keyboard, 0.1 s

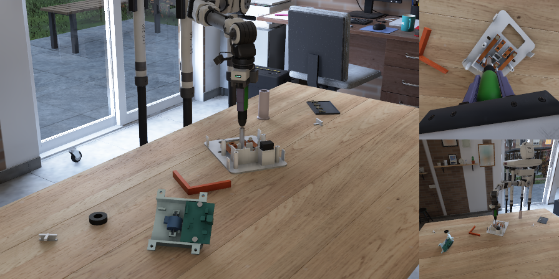R 101 599 1771, 0 100 0, 30 0 95, 35. Base. Camera 779, 0 37 93, 100 0 0

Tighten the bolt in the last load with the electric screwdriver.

> x10
